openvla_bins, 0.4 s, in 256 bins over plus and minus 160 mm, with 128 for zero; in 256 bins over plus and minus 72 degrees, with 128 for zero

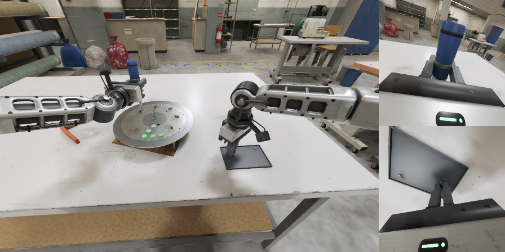R 143 86 512, 0 79 61, -74 41 -53, 7. L -193 -171 569, 19 -60 78, 98 11 -16, 34. Base. Head -4 38. Camera 399, 0 -79 -62

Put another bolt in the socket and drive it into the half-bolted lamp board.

128 128 128 128 128 128 20 128 130 128 128 128 128 0 128 128 128 128 128
